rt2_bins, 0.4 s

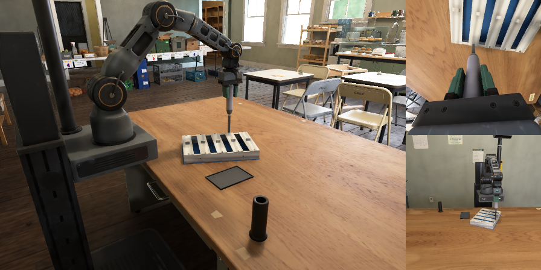R 585 -15 229, 1 1 -100, -99 17 0, 30. Base. Camera -169 -915 514, 52 77 -38, 83 -56 -2

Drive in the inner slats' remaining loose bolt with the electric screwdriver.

0 128 128 128 128 128 128 252 128 128 128
